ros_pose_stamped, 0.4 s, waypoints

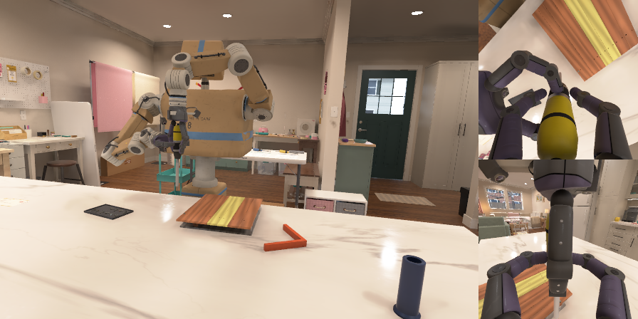R 412 52 266, 58 82 -1, 82 -58 1, 25, tips 0 -22 129, 0 20 130. L 406 45 249, 0 -1 -100, 58 82 -1, 37, tips 0 27 146, 0 -27 147. Base. Camera 1327 492 378, -96 -23 -16, -24 97 4
right_pose: {position: {x: 0.4121, y: 0.0525, z: 0.2662}, orientation: {x: -0.629, y: -0.328, z: -0.627, w: 0.322}}
right_gripper: {position: 0.0253}
right_thumb: {thumb_x: 0.0000, thumb_y: -0.0220, thumb_z: 0.1295}
right_index: {index_x: 0.0000, index_y: 0.0198, index_z: 0.1305}
left_pose: {position: {x: 0.4064, y: 0.0449, z: 0.2492}, orientation: {x: 0.302, y: 0.953, z: -0.003, w: 0.000}}
left_gripper: {position: 0.0369}
left_thumb: {thumb_x: 0.0000, thumb_y: 0.0269, thumb_z: 0.1458}
left_index: {index_x: 0.0000, index_y: -0.0266, index_z: 0.1465}
base: {forward: 0.0000, left: 0.0000, turn_left: 0.000}

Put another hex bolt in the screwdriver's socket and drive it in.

right_pose: {position: {x: 0.4122, y: 0.0525, z: 0.2668}, orientation: {x: -0.630, y: -0.328, z: -0.626, w: 0.323}}
right_gripper: {position: 0.0105}
right_thumb: {thumb_x: 0.0000, thumb_y: -0.0091, thumb_z: 0.1224}
right_index: {index_x: 0.0000, index_y: -0.0012, index_z: 0.1198}
left_pose: {position: {x: 0.4064, y: 0.0449, z: 0.2489}, orientation: {x: 0.302, y: 0.953, z: -0.003, w: 0.001}}
left_gripper: {position: 0.0268}
left_thumb: {thumb_x: 0.0000, thumb_y: 0.0259, thumb_z: 0.1459}
left_index: {index_x: 0.0000, index_y: -0.0188, index_z: 0.1465}
